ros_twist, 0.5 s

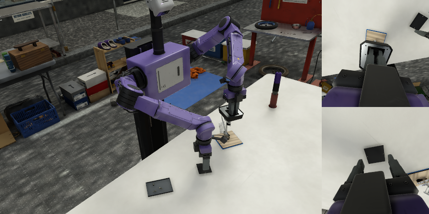R 522 -186 812, 0 0 -100, -80 60 0, 72. L 511 49 969, 0 0 -100, -43 -90 0, 13. Base. Camera 1079 -856 1700, -65 52 -55, 67 74 -9

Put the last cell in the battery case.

right_twist: {linear: {x: 0.000, y: 0.000, z: 0.000}, angular: {x: 0.00, y: 0.00, z: 0.00}}
right_gripper: {position: 0.072}
left_twist: {linear: {x: -0.001, y: 0.000, z: -0.005}, angular: {x: 0.00, y: 0.00, z: 0.00}}
left_gripper: {position: 0.009}
cmd_vel: {linear: {x: 0.000, y: 0.000}, angular: {z: 0.000}}
